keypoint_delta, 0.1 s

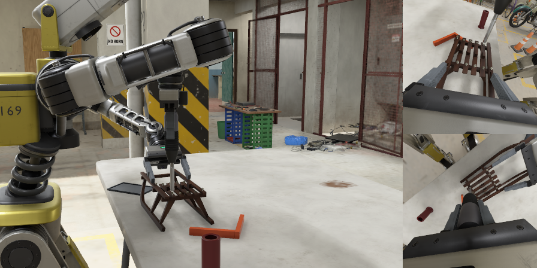R -81 185 1144, 0 100 0, 2 0 100, 37. L -95 340 1277, 30 52 -80, -93 0 -36, 103. Base. Camera 447, 0 16 99, 100 0 0

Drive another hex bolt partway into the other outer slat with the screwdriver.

R500500499500500512500500492 L500504500498501502498501501
